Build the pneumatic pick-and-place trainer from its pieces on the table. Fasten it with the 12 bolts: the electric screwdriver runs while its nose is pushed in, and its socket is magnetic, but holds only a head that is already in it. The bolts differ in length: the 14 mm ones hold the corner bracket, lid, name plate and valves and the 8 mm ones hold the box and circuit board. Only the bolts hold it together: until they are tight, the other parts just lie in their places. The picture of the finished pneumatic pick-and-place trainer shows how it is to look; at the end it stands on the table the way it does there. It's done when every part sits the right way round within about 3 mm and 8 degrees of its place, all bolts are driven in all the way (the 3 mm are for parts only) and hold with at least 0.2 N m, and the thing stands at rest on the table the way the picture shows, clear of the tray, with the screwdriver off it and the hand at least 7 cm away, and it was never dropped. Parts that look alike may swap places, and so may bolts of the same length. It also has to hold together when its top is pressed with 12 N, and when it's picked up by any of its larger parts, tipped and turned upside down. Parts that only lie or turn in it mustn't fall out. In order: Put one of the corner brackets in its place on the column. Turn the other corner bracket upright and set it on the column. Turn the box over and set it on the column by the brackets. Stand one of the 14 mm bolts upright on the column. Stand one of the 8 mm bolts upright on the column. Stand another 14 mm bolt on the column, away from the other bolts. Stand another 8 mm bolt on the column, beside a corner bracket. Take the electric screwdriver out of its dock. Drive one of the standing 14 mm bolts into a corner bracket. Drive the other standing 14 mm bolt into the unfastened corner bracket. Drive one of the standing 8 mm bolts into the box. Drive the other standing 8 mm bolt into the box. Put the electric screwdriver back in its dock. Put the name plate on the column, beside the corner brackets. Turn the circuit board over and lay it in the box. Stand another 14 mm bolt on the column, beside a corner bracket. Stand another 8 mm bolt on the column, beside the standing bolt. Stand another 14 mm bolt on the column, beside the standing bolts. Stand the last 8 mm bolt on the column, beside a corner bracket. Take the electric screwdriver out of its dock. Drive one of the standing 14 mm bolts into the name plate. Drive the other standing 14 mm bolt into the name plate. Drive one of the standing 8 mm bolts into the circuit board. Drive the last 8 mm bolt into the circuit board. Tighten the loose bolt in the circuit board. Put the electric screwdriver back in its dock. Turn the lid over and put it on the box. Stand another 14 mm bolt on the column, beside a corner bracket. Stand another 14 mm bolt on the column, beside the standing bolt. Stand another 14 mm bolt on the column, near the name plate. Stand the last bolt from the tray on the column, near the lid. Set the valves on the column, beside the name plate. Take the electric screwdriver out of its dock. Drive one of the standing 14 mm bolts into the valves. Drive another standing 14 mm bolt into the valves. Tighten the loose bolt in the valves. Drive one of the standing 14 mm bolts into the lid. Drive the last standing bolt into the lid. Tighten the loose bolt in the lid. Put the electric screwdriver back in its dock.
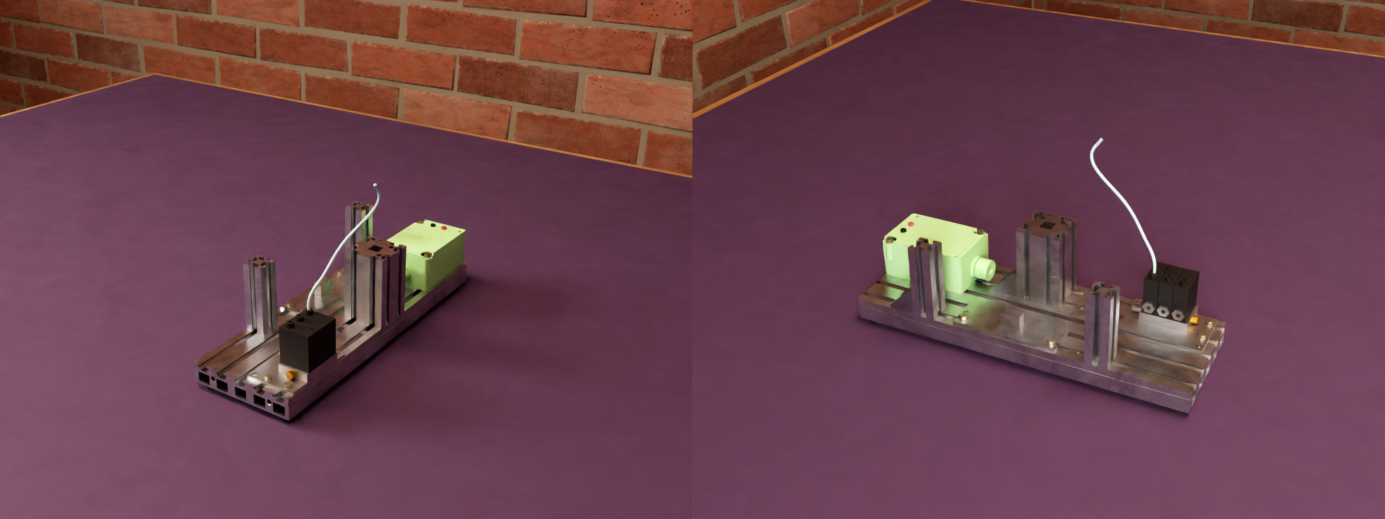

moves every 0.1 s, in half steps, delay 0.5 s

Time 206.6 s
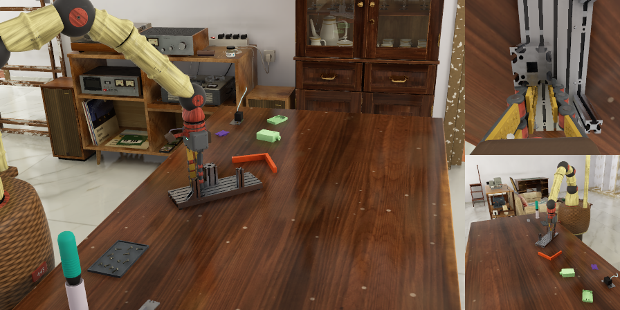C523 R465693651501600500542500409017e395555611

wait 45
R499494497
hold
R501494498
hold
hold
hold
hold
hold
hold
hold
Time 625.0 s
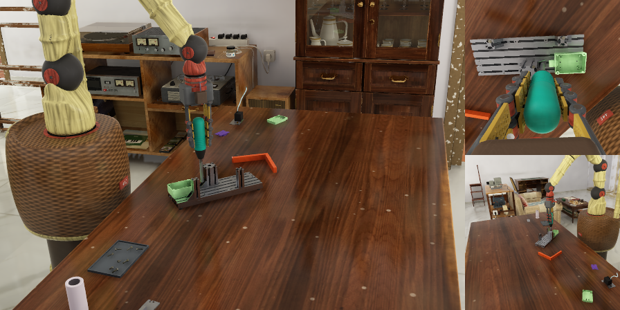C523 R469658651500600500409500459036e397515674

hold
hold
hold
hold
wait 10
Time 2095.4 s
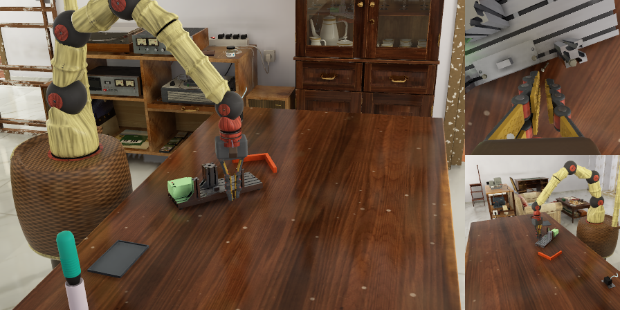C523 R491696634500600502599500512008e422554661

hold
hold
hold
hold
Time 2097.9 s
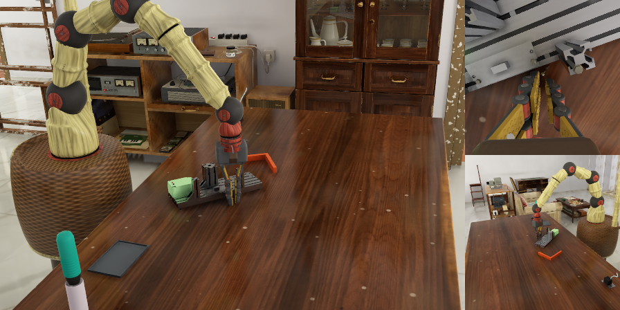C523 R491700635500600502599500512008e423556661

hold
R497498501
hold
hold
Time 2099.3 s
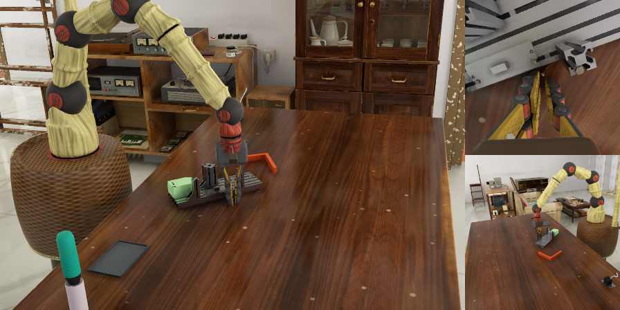C523 R491700635500600502599500512008e423556661

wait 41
R498496499
hold
R500494500
R502496501
R504496501
R504498498500496500500
R505496496500494500500
R504498498500492500500
R504496498500492500500
R503496499500492500500
R504496501500492500500
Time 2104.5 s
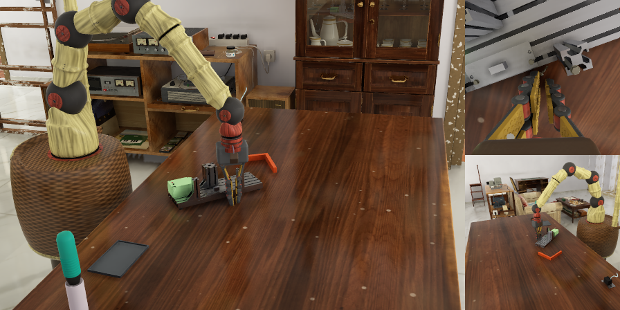C523 R492700635500600502599500513008e424556661

R504498501500492500500
R506498499500494500500
R506496499500494500500
R506496502500492500500
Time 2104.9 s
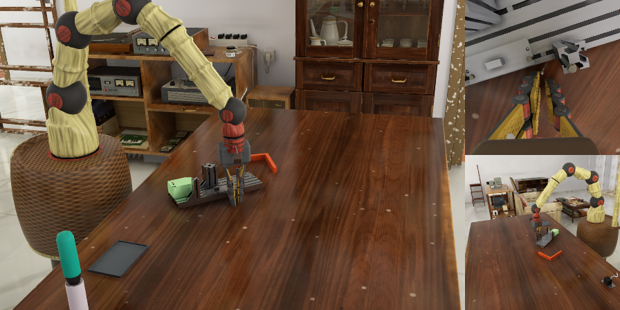C523 R493700634500600502598500518008e424557661

R505496503500492500500
R503498502500492500500
R503498502501492498500
R503496502501492498500
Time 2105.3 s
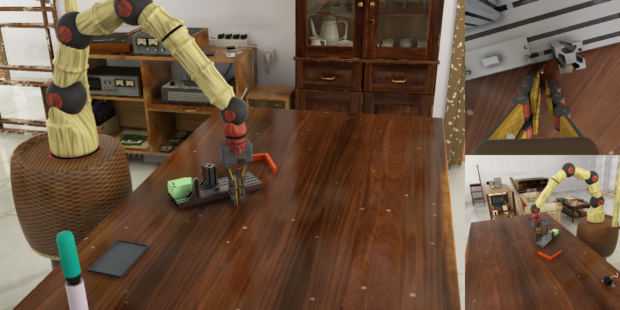C523 R495700634499600502597500524008e425557661

R503496502500494500500
R503496502500494500500
R503496502500492500500
R503496502500492500500
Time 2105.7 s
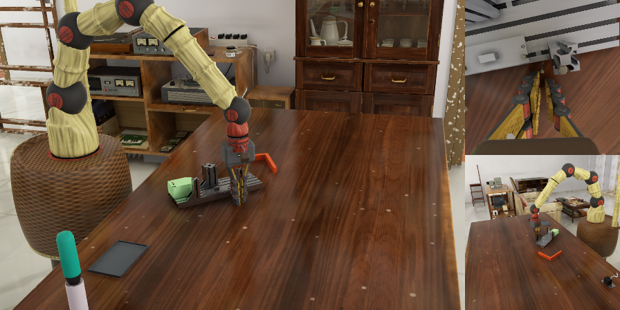C523 R496700635499600502596500529008e426558661

R502496504500492500500
R501498506500492500500
R501496506500492500500
R501496506
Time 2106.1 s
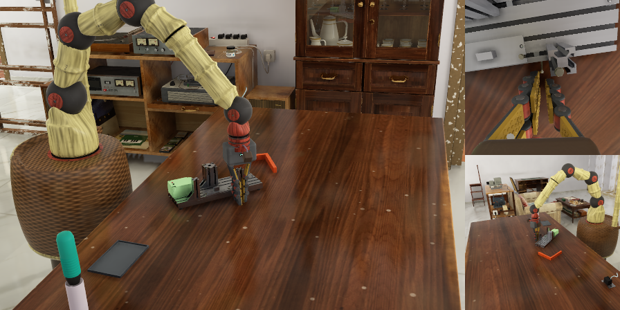C523 R497700635499600502594500533008e427558661

hold
hold
hold
hold
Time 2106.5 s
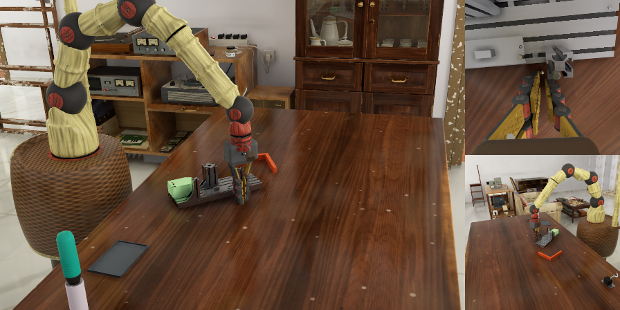C523 R498699636499600502592501539008e427558662

hold
hold
hold
hold
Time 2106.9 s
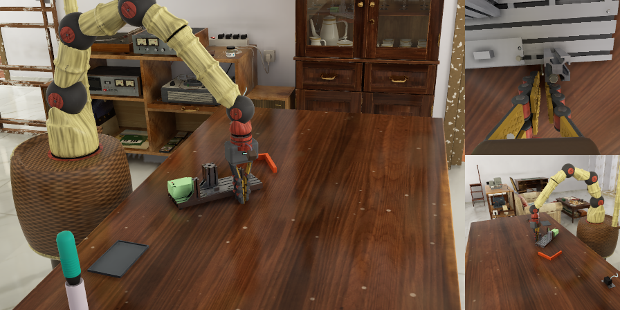C523 R498699636499600502592501539008e427558662

hold
hold
hold
hold
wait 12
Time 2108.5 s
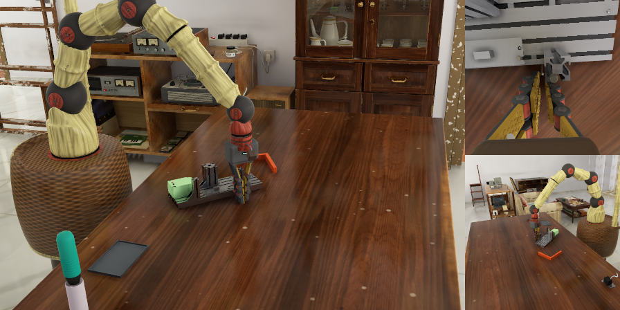C523 R498699636499600502592501539008e427558662

hold
hold
hold
hold
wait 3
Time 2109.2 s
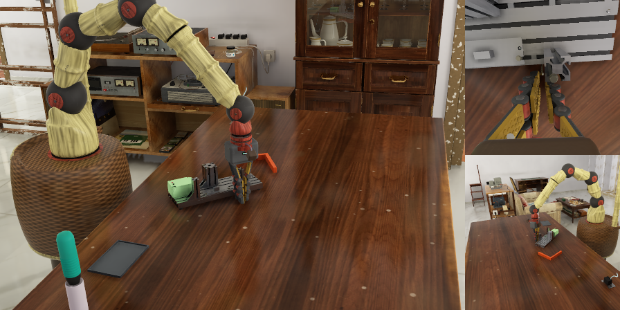C523 R498699636499600502592501539008e427558662

hold
hold
hold
hold
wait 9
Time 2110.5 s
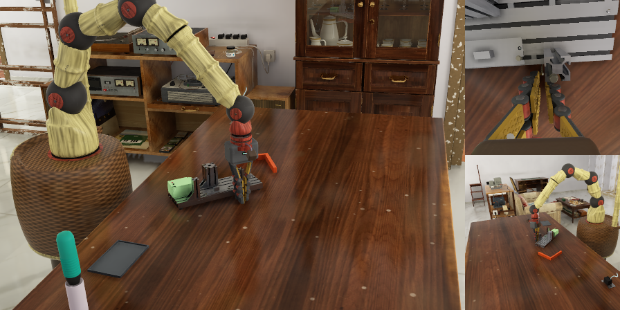C523 R498699636499600502592501539008e427558662

hold
hold
hold
hold
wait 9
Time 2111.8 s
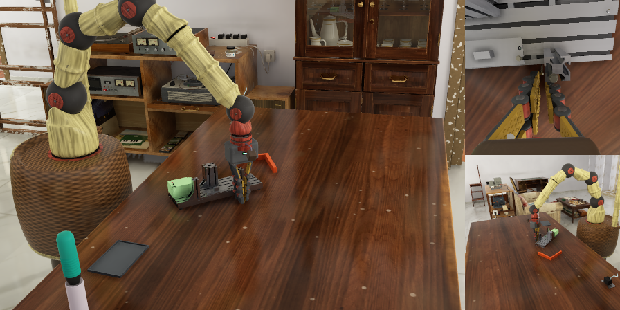C523 R498699636499600502592501539008e427558662

hold
hold
hold
hold
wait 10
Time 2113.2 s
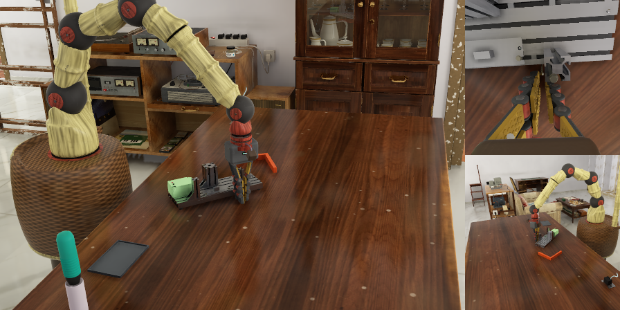C523 R498699636499600502592501539008e427558662

hold
hold
hold
hold
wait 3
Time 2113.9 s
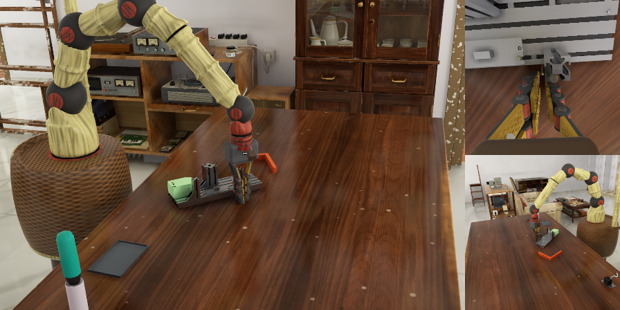C523 R498699636499600502592501539008e427558662

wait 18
R498498499499498497500
R500498500499494497500
R503498499500490500500
R506496499500486500500
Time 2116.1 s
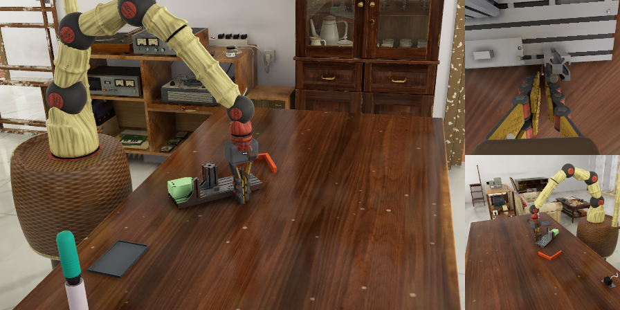C523 R498699636499600502592501539008e427558662

R507496500500484500500
R507496500500484500500
R507496500500484500500
R506496499500484500500
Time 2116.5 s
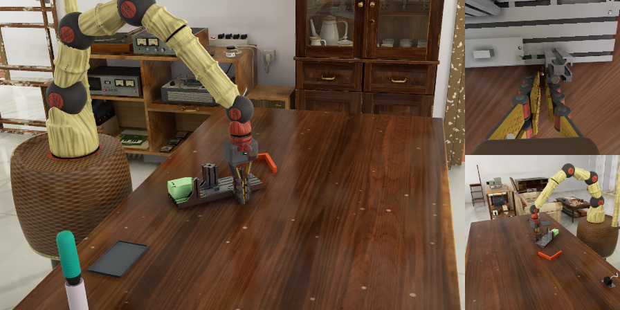C523 R499700636499600501590500544008e427558662

R504496501500484500500
R503496499500488500500
hold
hold
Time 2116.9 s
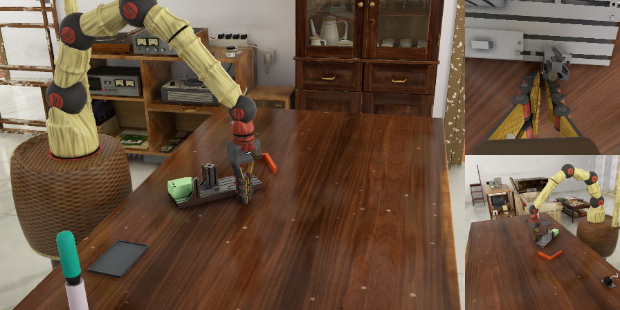C523 R500700636499600501585500553008e428559662

R497498501
hold
hold
hold
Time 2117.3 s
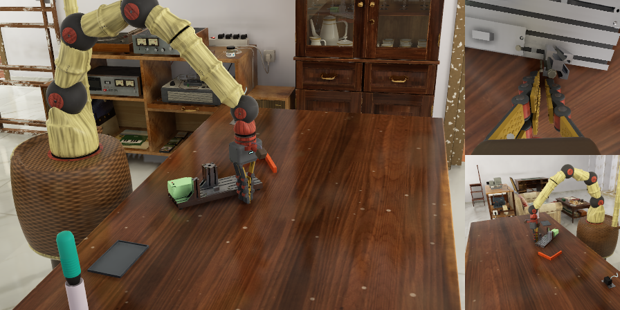C523 R501699636499600501580500560008e429560662

hold
hold
hold
hold
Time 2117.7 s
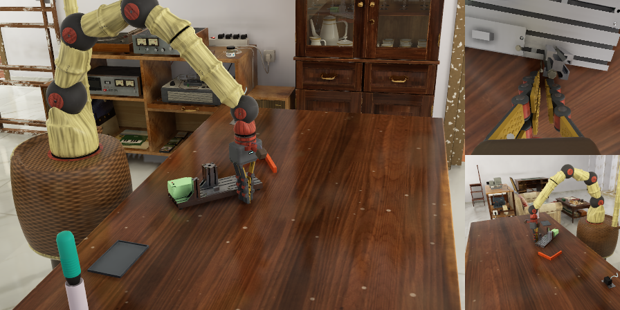C523 R501700636499600501580500560008e429560662

hold
hold
hold
hold
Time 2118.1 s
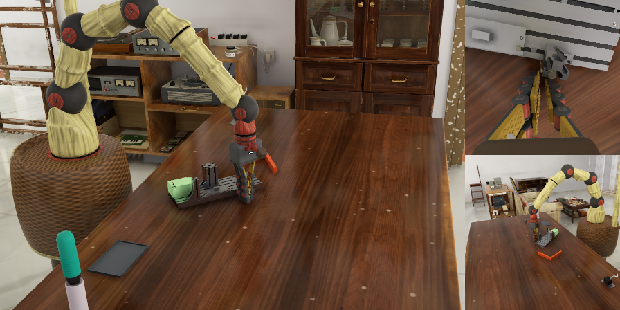C523 R501700636499600501580500560008e429560662

hold
hold
hold
hold
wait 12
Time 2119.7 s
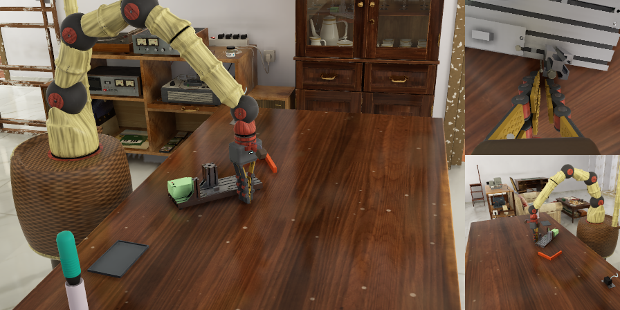C523 R501700636499600501580500560008e429560662

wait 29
R496492502
R492484504
R487484513
R482492519
R483500518
R492498509
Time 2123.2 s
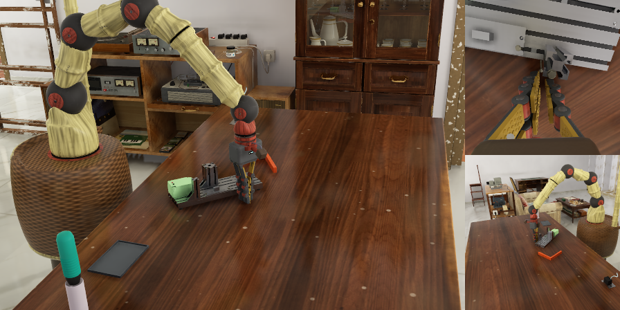C523 R501699636499600501580500560008e429559662

hold
hold
hold
hold
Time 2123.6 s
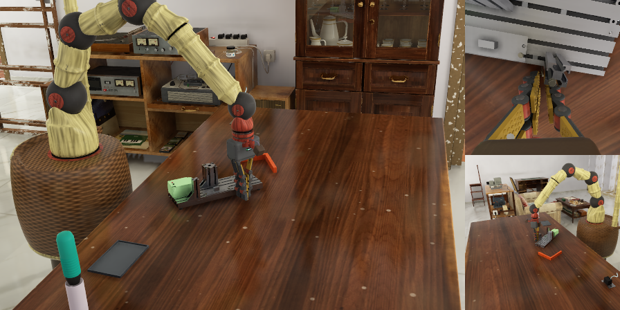C523 R499698639499600501580500560008e427557664

hold
hold
hold
hold
hold
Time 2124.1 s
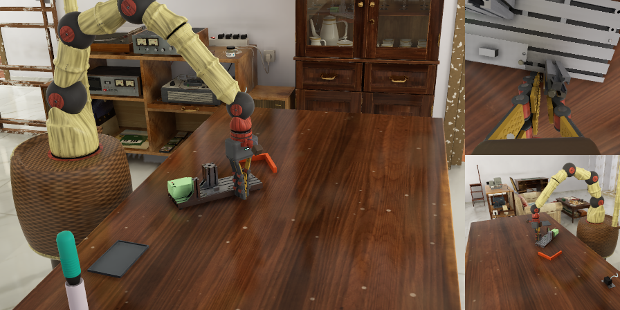C523 R498698640499600501580500560008e427557664

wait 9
R498500499
R498504496
R498506496
R498504496
R498502499
R498502499
R500502500
R498496499
hold
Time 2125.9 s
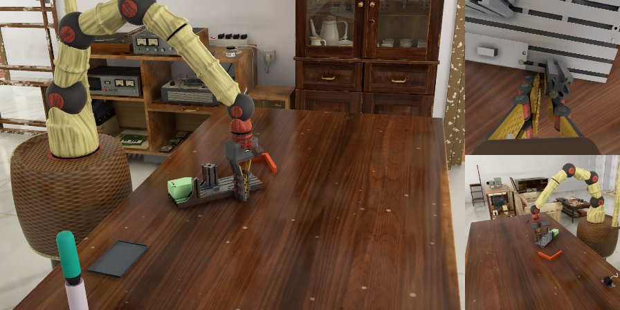C523 R498700639499600501580500560008e427558664

hold
hold
hold
hold
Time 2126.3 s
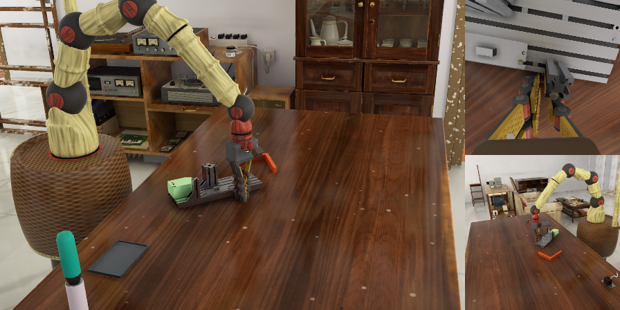C523 R498700640499600501580500560008e428558664

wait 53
R498498499501500498503
R498498499501500498503
R497498501500500500503
R497496501500500500503
R497496501500500500503
R498498499500500500497
